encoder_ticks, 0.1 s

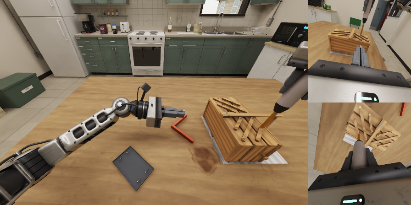R joints 132 72 -109 101 -80 106 -107, 403 -396 310, 9 -9 -99, 71 71 0, 35. L joints 42 26 -53 102 -71 41 -56, 416 -87 204, 0 -99 -11, -100 0 0, 2. Torso joints 360. Base. Camera 125 2 485, 78 2 -62, 2 -100 0
3547,2862,806,3201,1132,3249,832,35,2530,2347,1450,3206,1241,2518,1411,2,360,0,0,2048

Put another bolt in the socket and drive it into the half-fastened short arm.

3543,2865,803,3204,1130,3243,832,26,2531,2347,1450,3205,1241,2518,1411,0,360,0,0,2048
